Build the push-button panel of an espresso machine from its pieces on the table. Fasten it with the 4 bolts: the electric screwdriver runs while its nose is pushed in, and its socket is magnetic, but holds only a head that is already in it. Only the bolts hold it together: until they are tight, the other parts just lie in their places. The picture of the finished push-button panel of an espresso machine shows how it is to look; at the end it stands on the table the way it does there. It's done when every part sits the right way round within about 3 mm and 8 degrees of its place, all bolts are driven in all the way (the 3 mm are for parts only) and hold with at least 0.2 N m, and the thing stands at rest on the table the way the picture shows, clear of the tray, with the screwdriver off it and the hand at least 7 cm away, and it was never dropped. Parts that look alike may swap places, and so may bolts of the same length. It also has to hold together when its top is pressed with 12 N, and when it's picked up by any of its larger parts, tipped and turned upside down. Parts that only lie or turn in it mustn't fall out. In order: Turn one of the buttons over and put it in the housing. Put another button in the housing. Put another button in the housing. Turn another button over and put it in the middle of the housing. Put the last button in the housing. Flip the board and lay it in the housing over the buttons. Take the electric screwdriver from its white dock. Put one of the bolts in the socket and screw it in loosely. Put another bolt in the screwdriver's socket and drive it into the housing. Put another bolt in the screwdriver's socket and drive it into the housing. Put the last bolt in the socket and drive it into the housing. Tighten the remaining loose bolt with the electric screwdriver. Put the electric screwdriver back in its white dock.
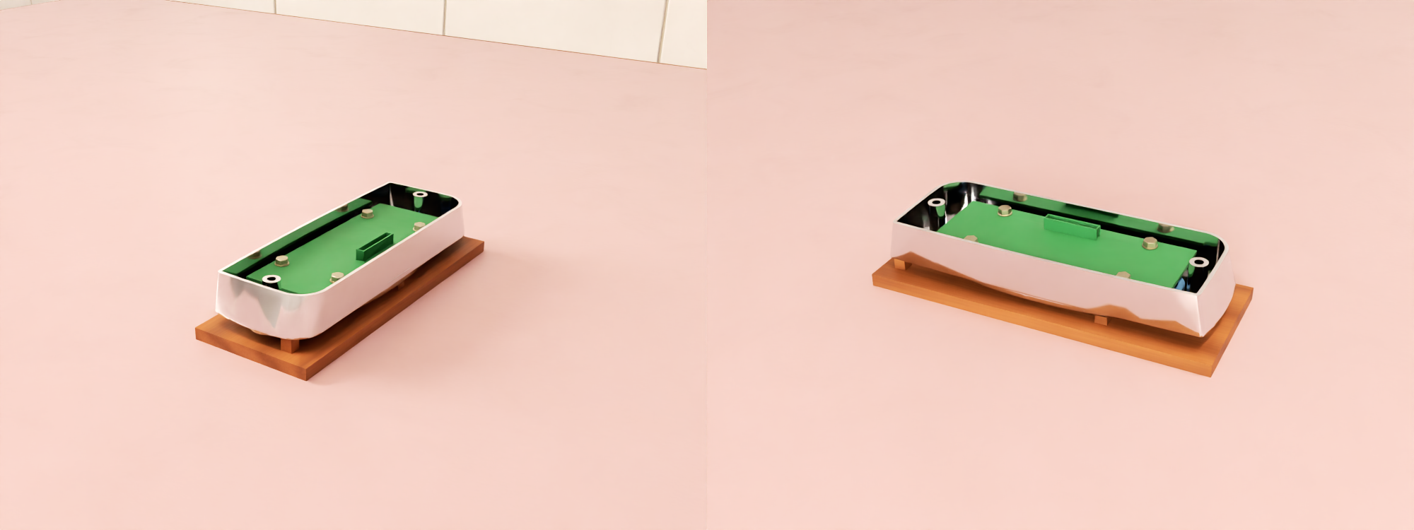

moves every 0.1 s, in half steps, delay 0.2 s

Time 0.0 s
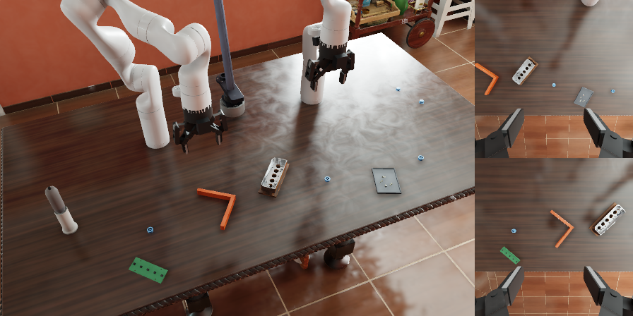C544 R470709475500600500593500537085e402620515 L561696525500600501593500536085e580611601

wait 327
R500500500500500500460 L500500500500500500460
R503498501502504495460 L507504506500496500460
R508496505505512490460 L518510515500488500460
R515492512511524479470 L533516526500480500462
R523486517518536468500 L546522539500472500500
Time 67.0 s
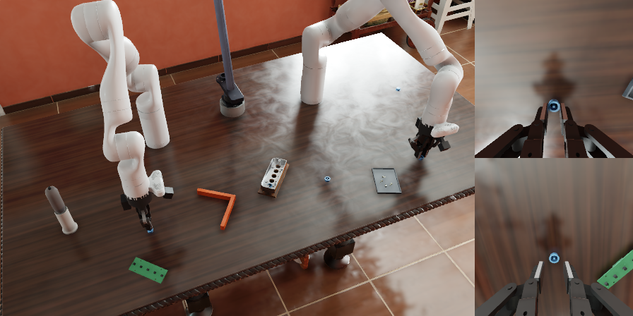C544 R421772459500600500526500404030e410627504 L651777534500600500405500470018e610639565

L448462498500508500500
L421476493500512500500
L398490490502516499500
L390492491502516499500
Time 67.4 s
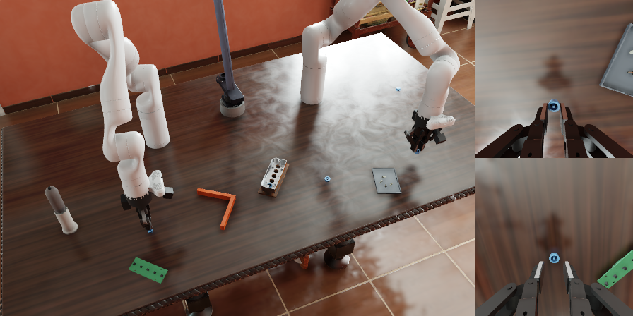C544 R421772459500600500526500404030e410627504 L644769534500600500403499474018e604633569

L389492494500516500500
L389492494500516500500
L388492490500518500500
L389490487500518500500
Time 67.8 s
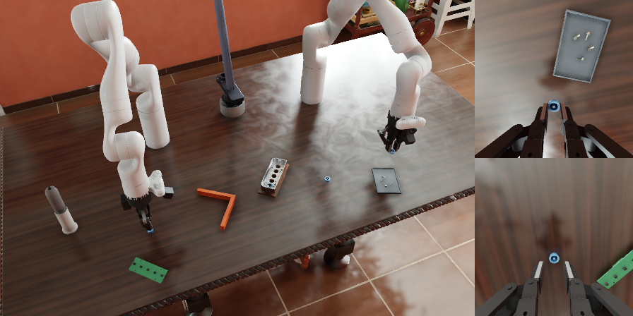C544 R421772459500600500526500404030e410627504 L621768532500600500401500486018e591627570

L391490487501516502500
L391494487501516502500
L389496487500516500500e437492502
L387494492500518500500
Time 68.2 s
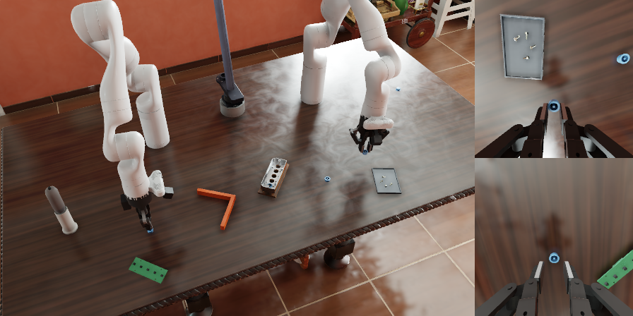C544 R421772459500600500526500404030e410627504 L597766530500600500400500498018e579622572

L387490492500518500500
L385490493500516500500
L385494493500516500500
L388496492500516500500
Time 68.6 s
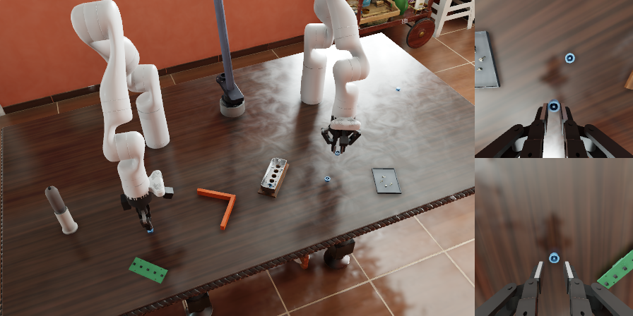C544 R421771459500600500526500404030e410627504 L573764529500600500401500511018e566621574

L390498491501518502500
L390498491501518502500
L392494490500516500500
L395492492500516500500
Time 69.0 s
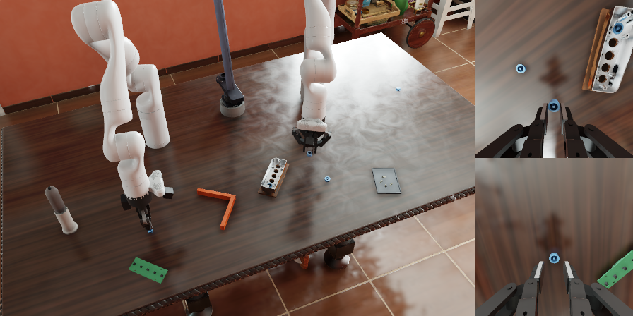C544 R421771459500600500526500404030e410627504 L549763527500600500403500523018e555621575

L410500492500514500500
L436522494500510500500
L464536496
L485538499
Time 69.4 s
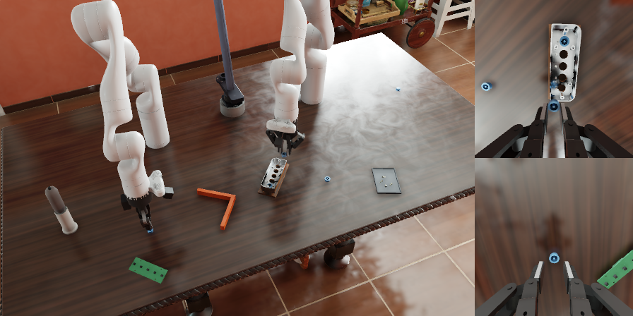C544 R421771459500600500526500404030e410627504 L529763526500600500406500533018e545622575

L496526499
L501514502
L502502499
hold
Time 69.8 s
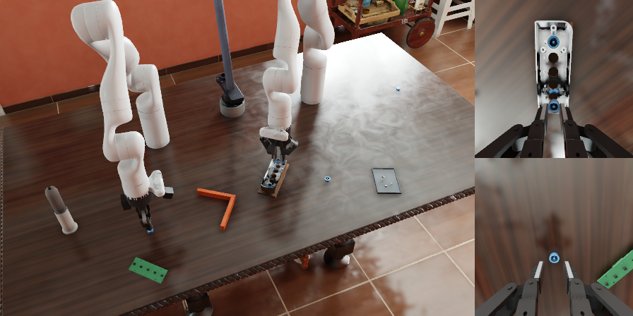C544 R421772459500600500526500404030e410627504 L525770526500600501406500534018e540627570

hold
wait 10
L500502500
L499506498
L499508498
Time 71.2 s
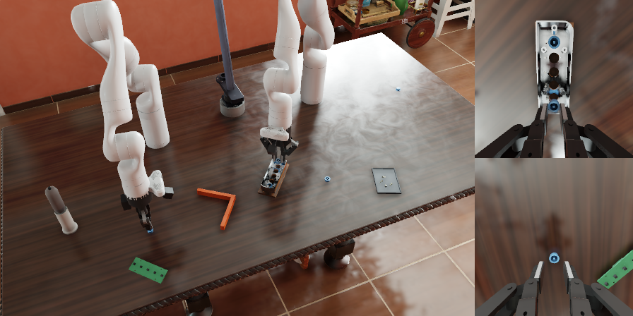C544 R421772459500600500526500404030e410627504 L526770526500600500406500534018e541627570

L499510496
L501510497
L502510499
L501510502
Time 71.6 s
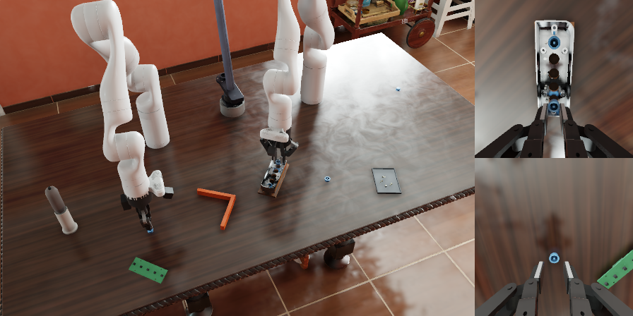C544 R421772459500600500526500404030e410627504 L525771525500600500406500534018e540627569

L499512503
L498512501e490506497
L499508498
L500506500
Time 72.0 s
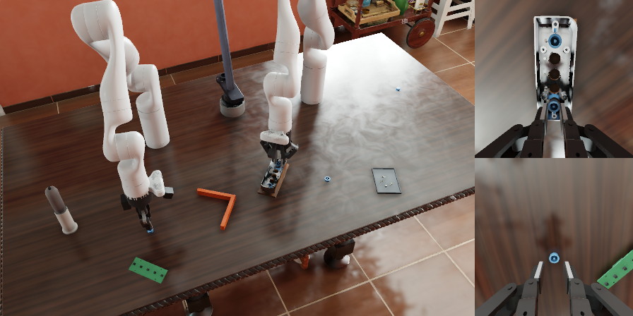C544 R421772459500600500526500404030e410627504 L526774525500600501406500534018e540629567

hold
L500504500
hold
hold
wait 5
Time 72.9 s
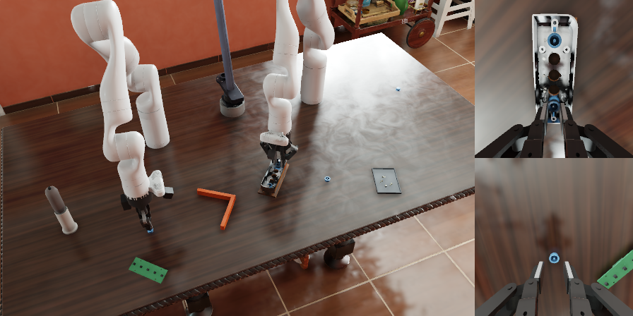C544 R421771459500600500526500404030e410627504 L526775525500600500406500534018e539629567

hold
hold
hold
L500504500500502500515
L500504500500502500503
L500504500500500500500
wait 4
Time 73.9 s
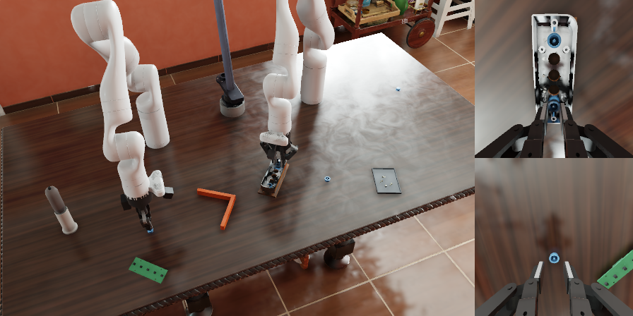C544 R421772459500600500526500404030e410627504 L526775525500600500406500535018e538629567

hold
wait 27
R501508502 L500494500
R504520501 L500480500
R504528501 L506458500500498500500
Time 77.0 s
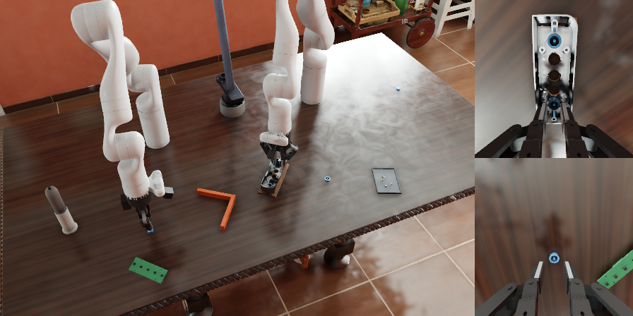C544 R421772459500600500526500404030e410627504 L526775525500600500406500535021e538629567

R504528501 L516440503500496500500
R502522499 L541448513500490500500
R504516501 L571470521500482500509
R502506499 L596494529502474499500
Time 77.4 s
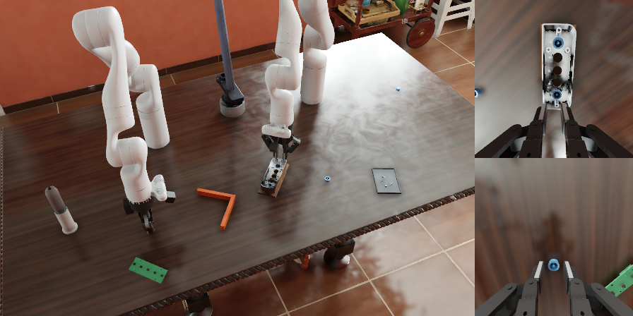C544 R422777459500600500526500404030e411630500 L528765526500600500406500533021e541625572

L602500529501472502500
L606504534501472502500
L609504537500470500500
L608504544500470500500
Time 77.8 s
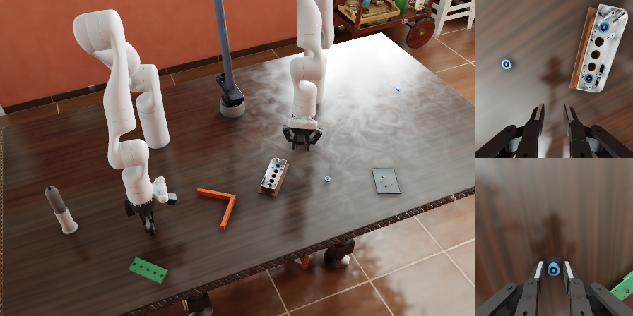C544 R423779459500600500526500404030e412631499 L548763531500600500401500515030e550620577

L604500547500470500500
L601500555500470500500
L599500562501470497500
L597502569501472497500
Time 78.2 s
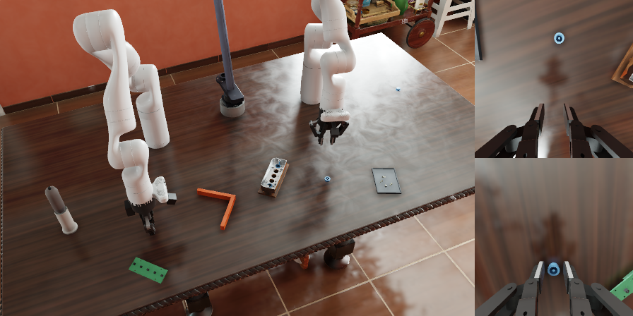C544 R423779459500600500526500404030e412631499 L570764540499600500400499493030e562617580

L592502571500472500500e539490524
L589504576500470500500
L588504579500470500500
L588504579502470499500
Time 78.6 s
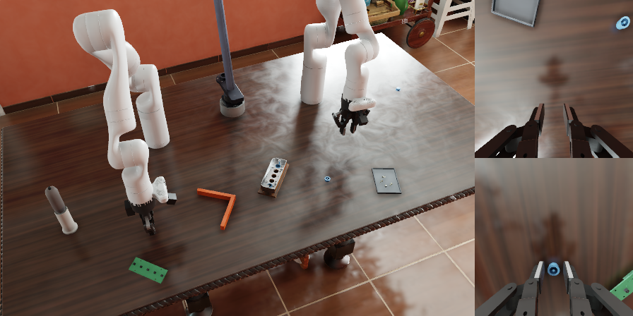C544 R423778459500600500526500404030e412631499 L591764554499600500404499472030e571615586

L589502574502472499500
L589502574499472498500
L591500575499470498500
L589498576502470499500
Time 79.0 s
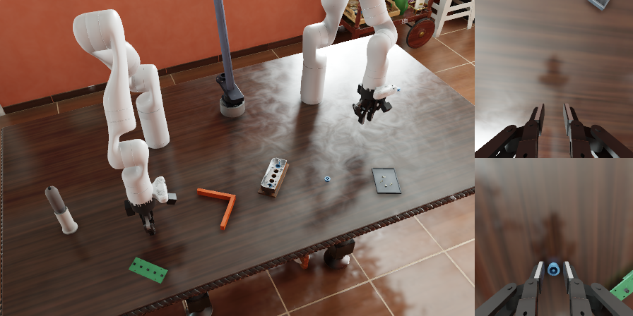C544 R423779459500600500526500404030e412631499 L610765570499600500412499452030e582614591

L586498579502472499500
L576502585500472500500
L572504587500470500500
L565504591502470499500
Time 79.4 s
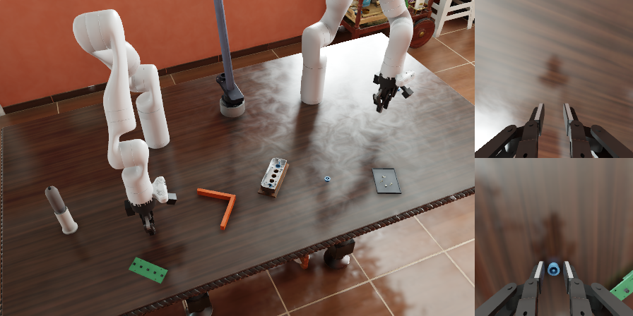C544 R423779459500600500526500404030e412631499 L629765587500600500425499434030e593615596

L562502594502470499500
L556502601500470500500
L553504604500470500500
L551504605500470500500
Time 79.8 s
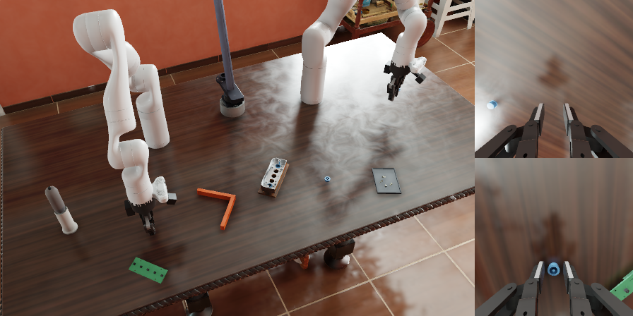C544 R423779459500600500526500404030e412631499 L643766606499600500441499419030e603616602

L550504601500472500500
L544506591499476498500
L532510571502480499500e540518522
L521518546502488499500
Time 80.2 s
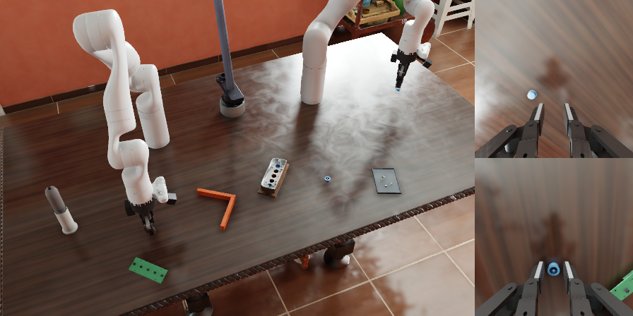C544 R423779459500600500526500404030e412631499 L654766628499600499460499408030e614619611

L509526520500494500500
L502524506
hold
hold
